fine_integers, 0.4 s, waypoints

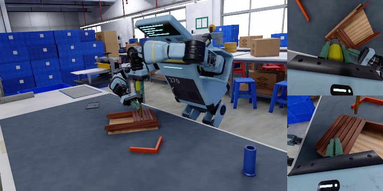R 421 -63 81, -15 85 -50, 99 17 0, 4. L 498 70 229, 0 0 -100, 10 -100 0, 33. Base. Camera 1129 1002 513, -56 -79 -27, -80 59 -8
42148,-6320,8086,-14220,-16884,-8174,410,49811,6988,22925,-31361,-1520,37,3325,0,0,0

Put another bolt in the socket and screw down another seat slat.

42137,-6321,8090,-14220,-16885,-8173,705,49786,7054,22649,-31352,-1537,44,44,0,-1,0
